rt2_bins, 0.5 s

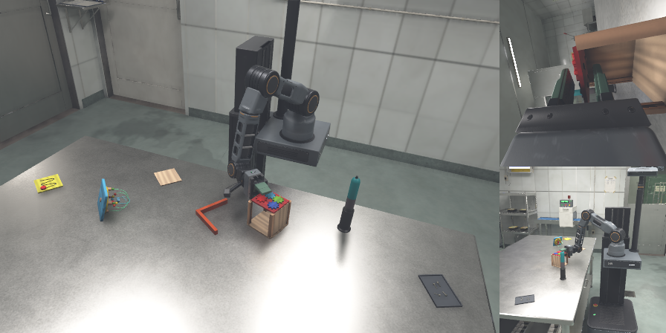R 62 -477 110, 76 -65 0, 0 0 -100, 33. Base. Camera 321 -1443 872, -26 80 -54, 94 34 5

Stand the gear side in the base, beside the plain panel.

0 127 128 128 128 129 128 254 128 128 128
